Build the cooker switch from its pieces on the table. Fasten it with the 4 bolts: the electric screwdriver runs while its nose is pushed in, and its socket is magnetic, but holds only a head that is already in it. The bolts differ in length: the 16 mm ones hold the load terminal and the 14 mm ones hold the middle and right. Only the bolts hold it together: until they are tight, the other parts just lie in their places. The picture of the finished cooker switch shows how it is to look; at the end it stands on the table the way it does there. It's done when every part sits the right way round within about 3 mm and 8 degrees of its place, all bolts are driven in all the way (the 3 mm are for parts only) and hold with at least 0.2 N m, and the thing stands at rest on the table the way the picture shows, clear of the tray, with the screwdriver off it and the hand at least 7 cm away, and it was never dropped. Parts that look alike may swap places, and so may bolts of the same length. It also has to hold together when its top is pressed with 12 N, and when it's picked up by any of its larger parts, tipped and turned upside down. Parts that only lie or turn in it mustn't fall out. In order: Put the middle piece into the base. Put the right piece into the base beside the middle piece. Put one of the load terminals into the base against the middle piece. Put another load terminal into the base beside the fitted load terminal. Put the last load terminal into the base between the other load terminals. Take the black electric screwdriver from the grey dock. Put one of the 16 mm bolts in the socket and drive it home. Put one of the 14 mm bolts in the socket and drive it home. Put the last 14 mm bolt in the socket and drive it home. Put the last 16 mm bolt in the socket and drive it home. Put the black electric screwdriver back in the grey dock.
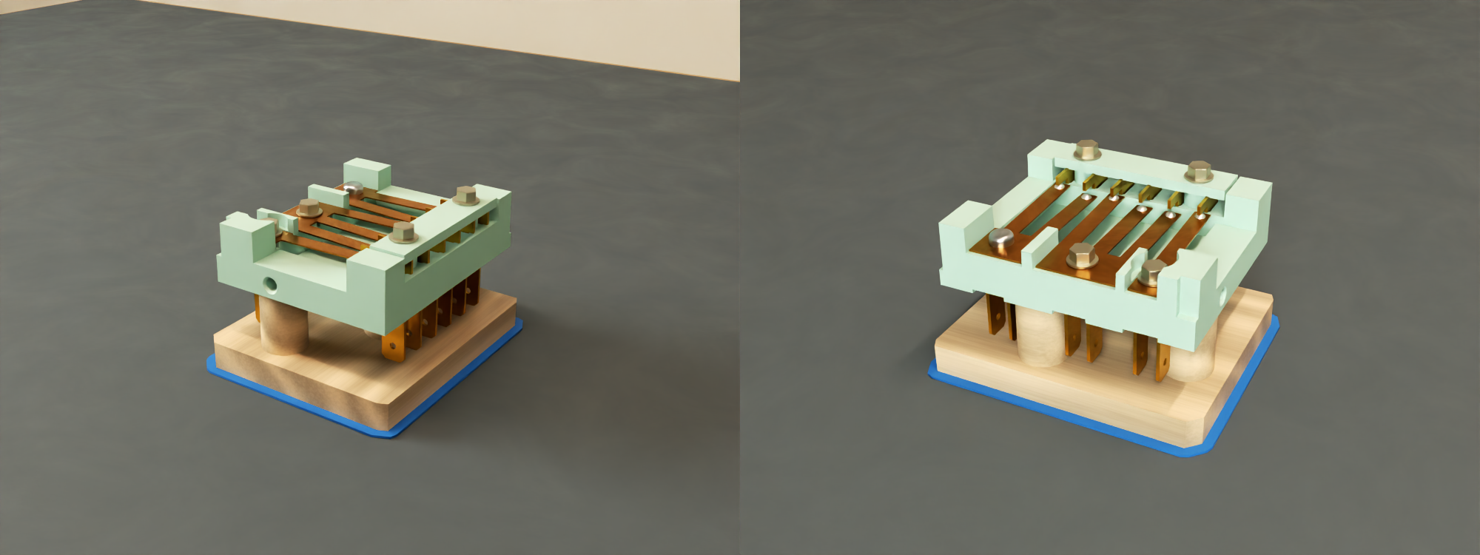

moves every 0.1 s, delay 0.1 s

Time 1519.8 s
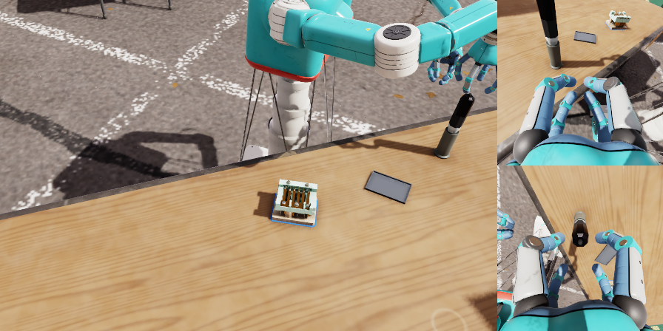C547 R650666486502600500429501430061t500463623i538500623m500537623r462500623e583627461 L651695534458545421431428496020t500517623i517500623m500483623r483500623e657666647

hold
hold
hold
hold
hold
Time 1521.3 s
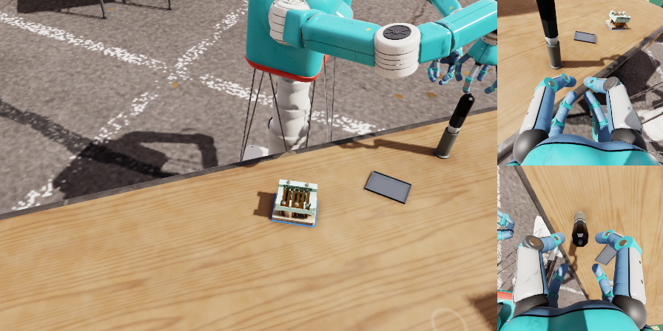C547 R650666486502600500429501430061t500463623i538500623m500537623r462500623e583627461 L651695534458545421431428496020t500517623i517500623m500483623r483500623e657666647

hold
hold
hold
hold
hold
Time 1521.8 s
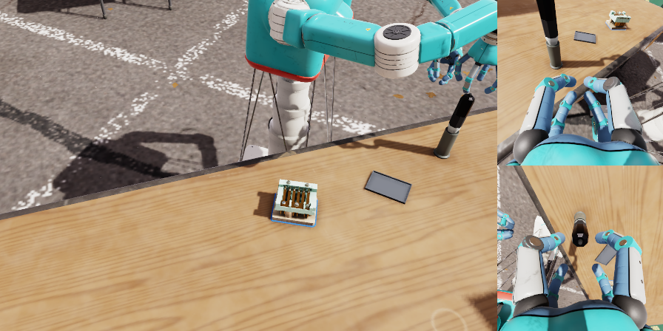C547 R650666486502600500429501430061t500463623i538500623m500537623r462500623e583627461 L651695534458545421431428496020t500517623i517500623m500483623r483500623e657666647

hold
hold
hold
hold
hold
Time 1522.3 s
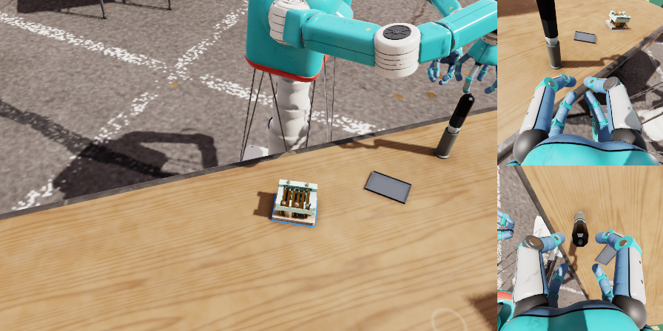C547 R650666486502600500429501430061t500463623i538500623m500537623r462500623e583627461 L651695534458545421431428496020t500517623i517500623m500483623r483500623e657666647

hold
hold
hold
hold
hold
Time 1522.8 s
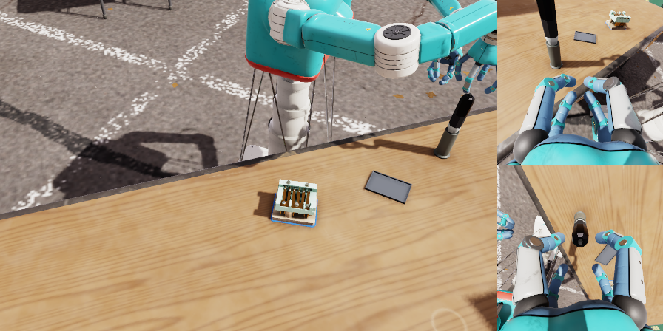C547 R650666486502600500429501430061t500463623i538500623m500537623r462500623e583627461 L651695534458545421431428496020t500517623i517500623m500483623r483500623e657666647

hold
hold
hold
hold
hold
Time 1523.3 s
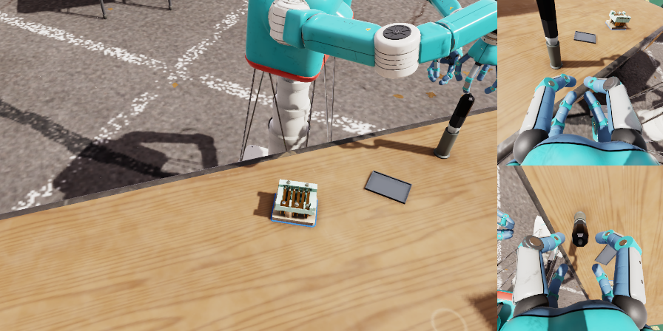C547 R650666486502600500429501430061t500463623i538500623m500537623r462500623e583627461 L651695534458545421431428496020t500517623i517500623m500483623r483500623e657666647

hold
hold
hold
hold
hold
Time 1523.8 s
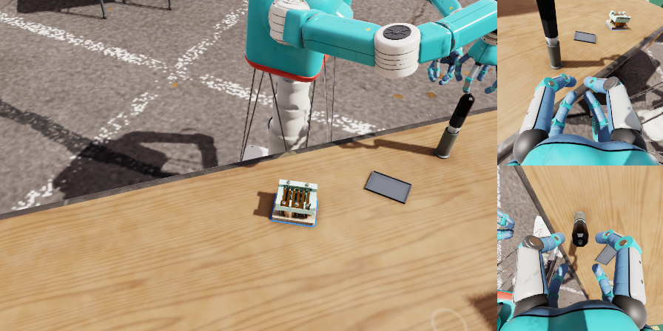C547 R650666486502600500429501430061t500463623i538500623m500537623r462500623e583627461 L651695534458545421431428496020t500517623i517500623m500483623r483500623e657666647

hold
hold
hold
hold
hold
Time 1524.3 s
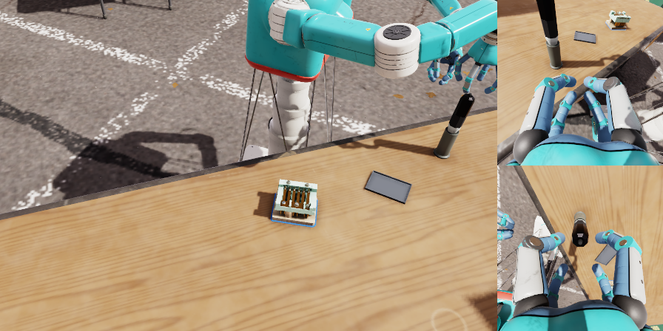C547 R650666486502600500429501430061t500463623i538500623m500537623r462500623e583627461 L651695534458545421431428496020t500517623i517500623m500483623r483500623e657666647

hold
hold
hold
hold
hold
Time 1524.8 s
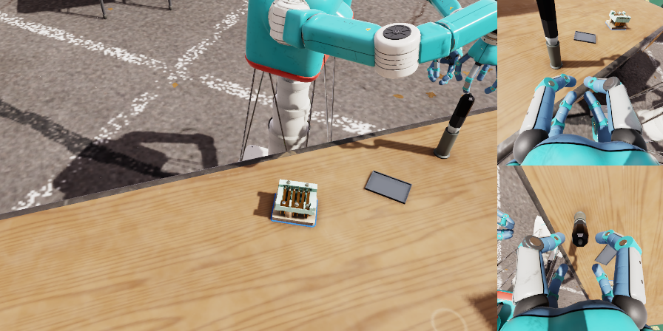C547 R650666486502600500429501430061t500463623i538500623m500537623r462500623e583627461 L651695534458545421431428496020t500517623i517500623m500483623r483500623e657666647

done
